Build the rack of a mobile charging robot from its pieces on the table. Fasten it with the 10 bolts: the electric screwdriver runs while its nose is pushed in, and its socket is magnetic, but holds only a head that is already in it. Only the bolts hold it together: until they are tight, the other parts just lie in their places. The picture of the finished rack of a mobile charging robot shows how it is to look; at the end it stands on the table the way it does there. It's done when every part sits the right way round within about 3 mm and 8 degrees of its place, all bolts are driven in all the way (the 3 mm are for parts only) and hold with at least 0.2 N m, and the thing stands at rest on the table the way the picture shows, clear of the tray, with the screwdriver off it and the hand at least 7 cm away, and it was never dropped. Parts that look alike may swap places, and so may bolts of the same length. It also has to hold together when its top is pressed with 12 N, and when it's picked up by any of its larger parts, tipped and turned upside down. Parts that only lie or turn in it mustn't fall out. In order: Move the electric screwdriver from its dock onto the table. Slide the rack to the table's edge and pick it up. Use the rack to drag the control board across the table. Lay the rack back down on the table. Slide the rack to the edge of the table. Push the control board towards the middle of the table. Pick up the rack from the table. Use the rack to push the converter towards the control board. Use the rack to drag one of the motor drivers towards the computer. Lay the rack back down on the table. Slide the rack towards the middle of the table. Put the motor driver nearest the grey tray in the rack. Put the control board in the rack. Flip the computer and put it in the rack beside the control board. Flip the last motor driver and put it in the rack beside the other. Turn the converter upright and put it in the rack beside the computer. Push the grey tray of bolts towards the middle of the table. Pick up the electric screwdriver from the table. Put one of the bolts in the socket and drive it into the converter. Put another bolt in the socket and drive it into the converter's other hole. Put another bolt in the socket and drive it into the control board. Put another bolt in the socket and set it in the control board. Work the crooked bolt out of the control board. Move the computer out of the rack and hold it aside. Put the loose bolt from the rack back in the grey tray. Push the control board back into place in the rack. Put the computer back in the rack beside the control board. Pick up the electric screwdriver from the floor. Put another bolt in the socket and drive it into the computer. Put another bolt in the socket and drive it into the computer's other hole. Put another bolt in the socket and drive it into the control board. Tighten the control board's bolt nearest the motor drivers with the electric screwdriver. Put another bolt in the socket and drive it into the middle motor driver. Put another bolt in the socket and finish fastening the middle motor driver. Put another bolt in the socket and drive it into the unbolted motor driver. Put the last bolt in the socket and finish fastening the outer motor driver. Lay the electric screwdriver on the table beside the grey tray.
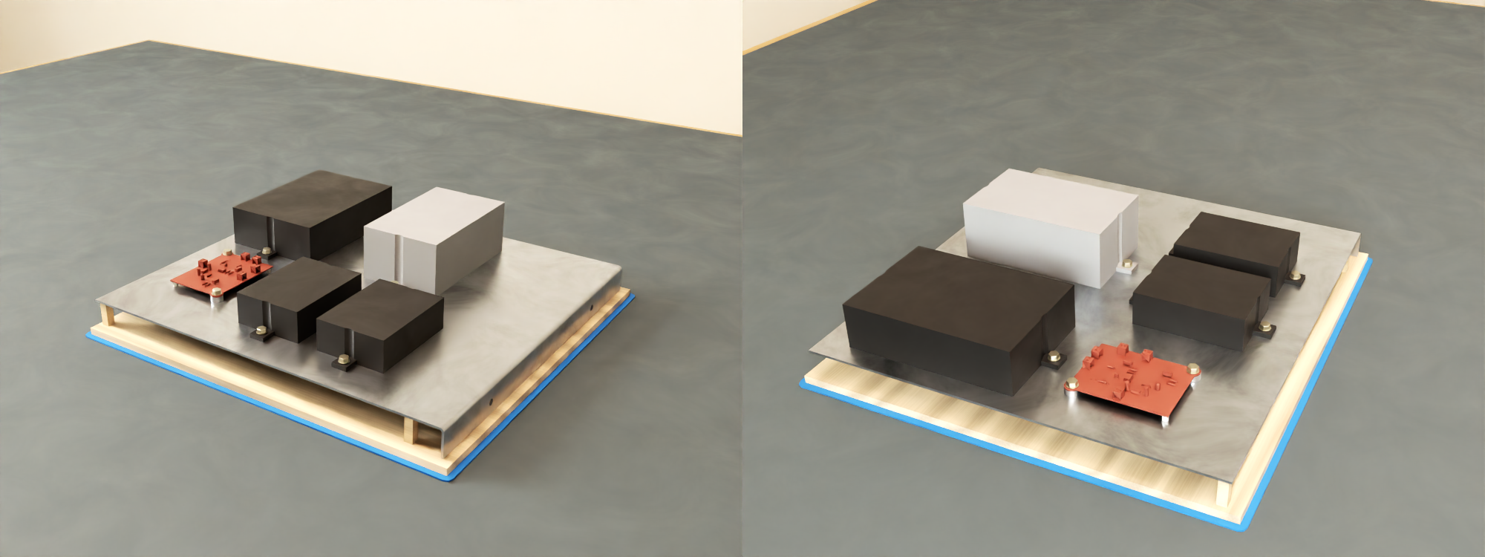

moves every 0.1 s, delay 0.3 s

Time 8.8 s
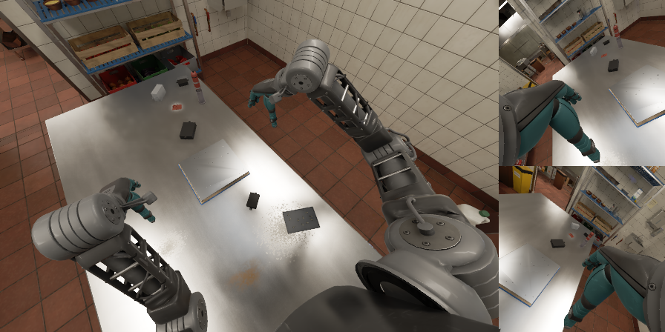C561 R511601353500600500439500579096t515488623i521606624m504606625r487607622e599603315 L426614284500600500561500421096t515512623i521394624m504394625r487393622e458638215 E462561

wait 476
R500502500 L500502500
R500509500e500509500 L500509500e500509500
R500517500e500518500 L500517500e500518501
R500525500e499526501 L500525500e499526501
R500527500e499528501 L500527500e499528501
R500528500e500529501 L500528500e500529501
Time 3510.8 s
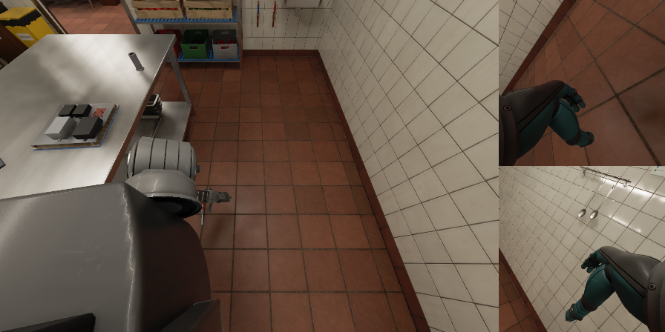C560 R609594190543587525575450543087t515496625i521598625m503597625r487598622e520621118 L450781342471593521405475480052t515487624i523419625m506419625r490460566e429644303 E580560

L500467500
L501471500
L502478500
L501489499
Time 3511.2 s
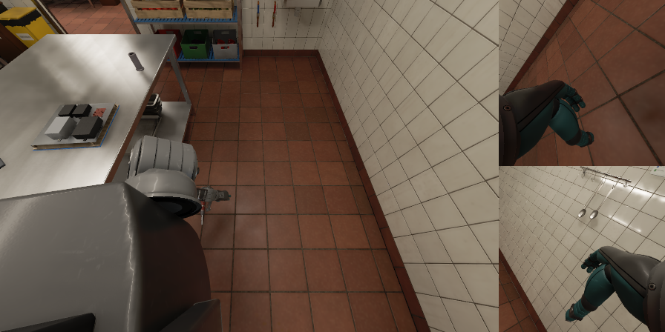C560 R609594190543587525575450543087t515496625i521598625m503597625r487598622e520621118 L450773342471593522405475480052t515487624i523419625m506419625r490460566e417638305 E580560

hold
hold
L500500500
hold
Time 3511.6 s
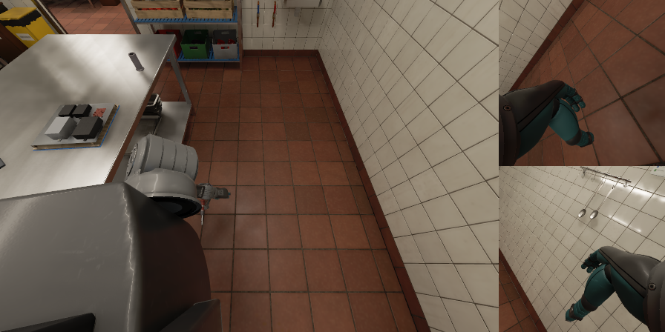C560 R609594190543587525575450543087t515496625i521598625m503597625r487598622e520621118 L451763342471593521405475480052t515487624i523419625m506419625r490460566e408631307 E580560

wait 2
R500502500 L500502500
R500508500e500508500 L500507500e500507500
R500516500e501516500 L500515500e499516500
R500523500e501524500 L500523500e498523501
R500527500e501528500 L500528500e499528501
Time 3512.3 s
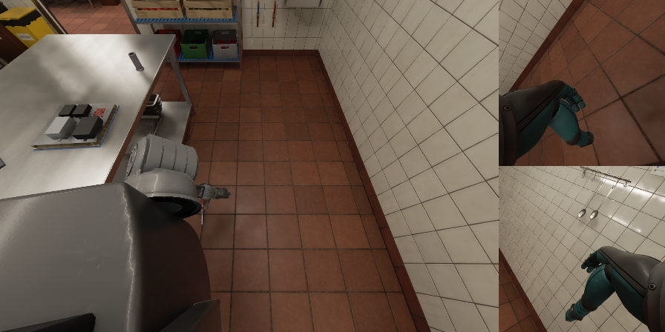C560 R609594190543587525575450543087t515496625i521598625m503597625r487598622e520621118 L450764342471593521405475480052t515487624i523419625m506419625r490460566e408631307 E580560

R500531500e501532500 L500531500e499532500
R500532500e502534499 L500532500e497534500
R500531500e504533498 L500531500e495533501
R500527500e506531497 L500528500e492531502
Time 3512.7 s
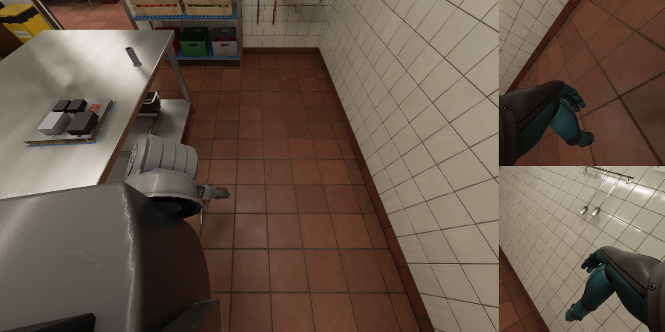C560 R617596197543587526575450544087t515496625i521598625m503597625r487598622e529623123 L456766346471593521406475478052t515487624i523419625m506419625r490460566e414633310 E580560

R500521500e507526496 L501522500e490526501
R500513500e507518496 L501514500e489518501
hold
hold
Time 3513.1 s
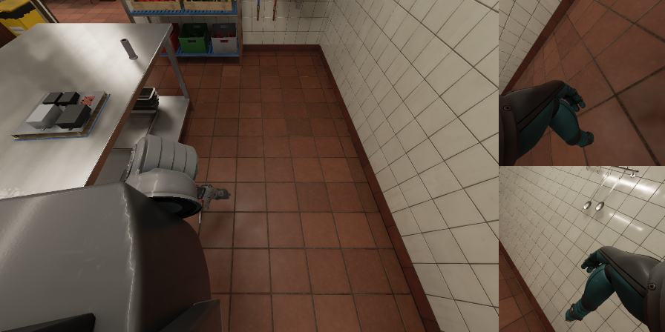C560 R614603192543587525575450543087t515496625i521598625m503597625r487598622e523629120 L454772343471593521405475480052t515487624i523419625m506419625r490460566e415639308 E580560

hold
hold
hold
hold
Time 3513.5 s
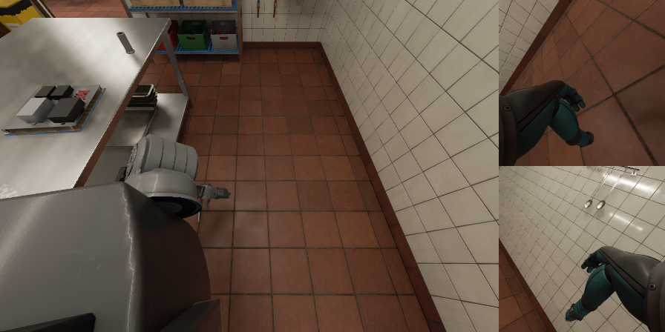C560 R611592192543587525575450543087t515496625i521598625m503597625r487598622e523620120 L452762343471593521405475480052t515487624i523419625m506419625r490460566e410630308 E580560

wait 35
R500504500e501504499 L500503500e497504501
R500510500e501511499 L500510500e497511501
R499518500e501519500 L500518500e498519500
R500524500e501525500 L499524500e499524500
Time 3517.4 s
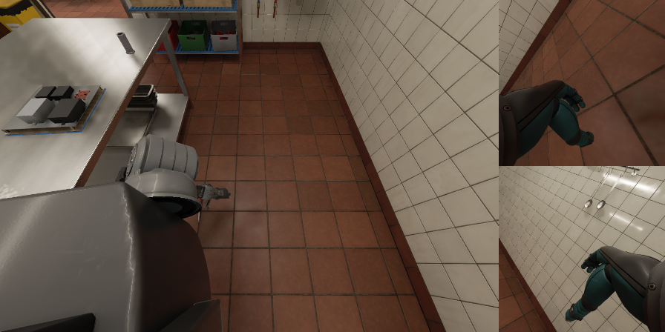C559 R613591193543587526575450544087t515496625i521598625m503597625r487598622e525619120 L452761342471593521405475479052t515487624i523419625m506419625r490460566e411629307 E580560

R500529500e500530500 L499529500e499529500
R500532500e501533500 L500532500e498532501
R500532500e502534499 L501532500e497534501
R500530500e504533498 L501530500e494533501
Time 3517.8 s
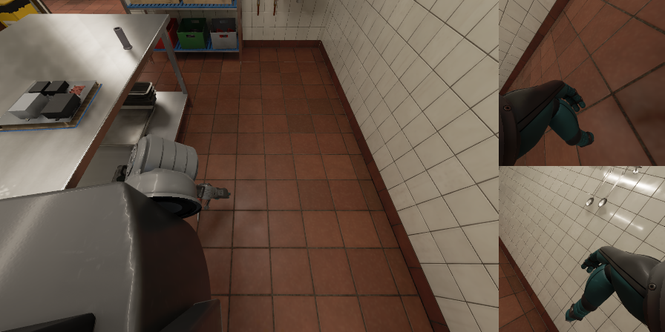C560 R610590191543587525575450543087t515496625i521598625m503597625r487598622e522617119 L452759343471593521405475480052t515487624i523419625m506419625r490460566e409627308 E580560

R500525500e506529497 L500526500e491529501
R499519500e507523496 L500519500e489524501
R500511500e507515496 L500511500e489515501
hold
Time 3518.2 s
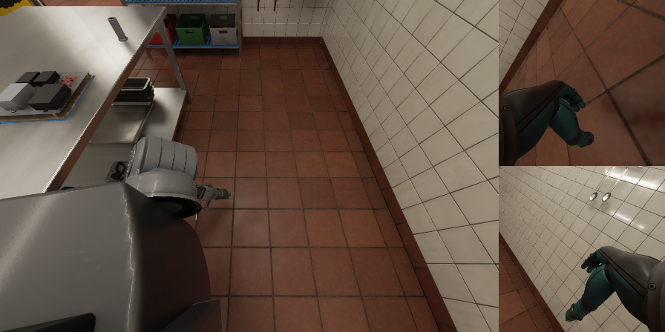C560 R614599188543587525576450543087t515496625i521598625m503597625r487598622e523625117 L455768340471593521405475480052t515487624i523419625m506419625r490460566e415635305 E580560

hold
hold
hold
hold
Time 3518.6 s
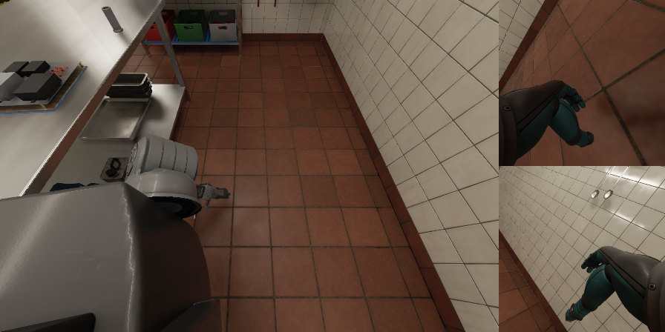C560 R609592192543587525575450543087t515496625i521598625m503597625r487598622e521619120 L450761343471593521405475480052t515487624i523419625m506419625r490460566e407629308 E580560

hold
hold
hold
hold
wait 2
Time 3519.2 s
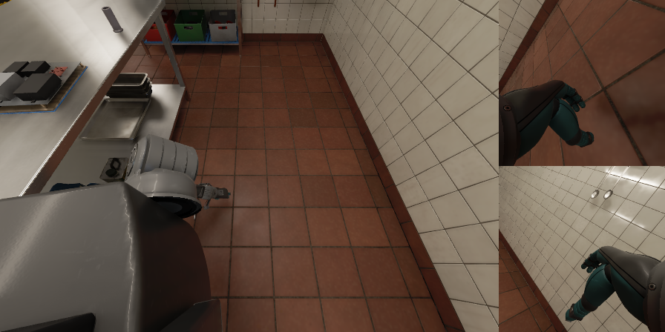C560 R609592192543587525575450543087t515496625i521598625m503597625r487598622e521619120 L450761343471593521405475480052t515487624i523419625m506419625r490460566e407629308 E580560

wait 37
L499500500
L492501500
L483502499
L474503498
L468503498
L466504497500501500500
L466504498
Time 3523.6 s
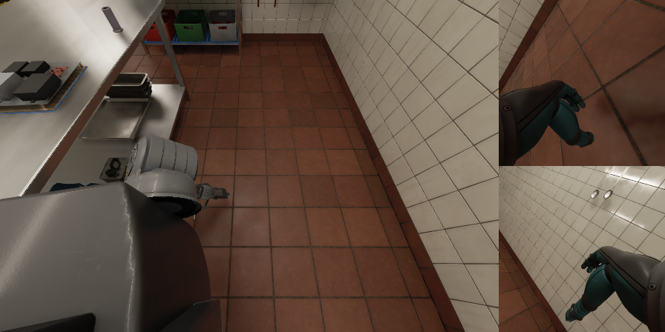C560 R609592192543587525575450543087t515496625i521598625m503597625r487598622e521619120 L447762343471593521405475480052t515487624i523419625m506419625r490460566e407629307 E580560

L466504498
R500500500 L466504499
L466504498500501500500
L466504498
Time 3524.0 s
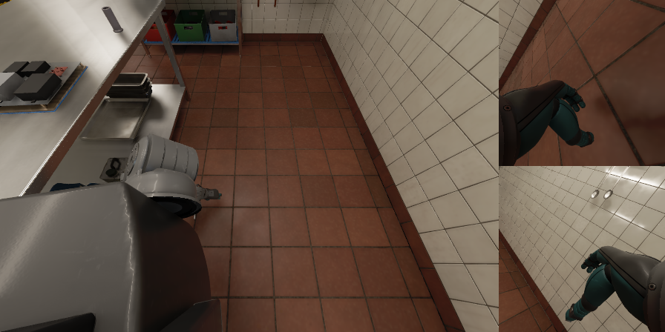C560 R609592192543587525575450543087t515496625i521598625m503597625r487598622e521619120 L434763342471593521405475481052t515487624i523419625m506419625r490460566e405628304 E580560

L466504498
L466504498
L471503498
L477502499
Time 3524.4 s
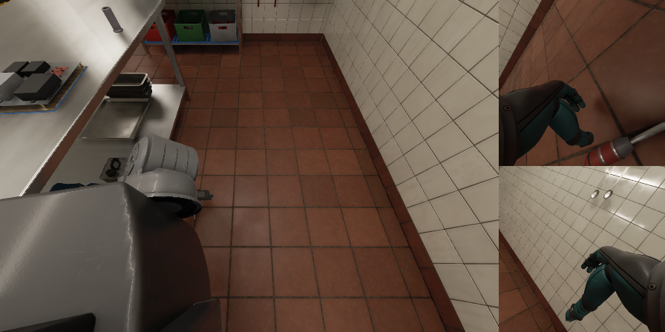C560 R609592192543587525575450543087t515496625i521598625m503597625r487598622e521619120 L419765342472593522405475481052t515487624i523419625m506419625r490460566e404628301 E580560

L487501500
L495501500
hold
hold
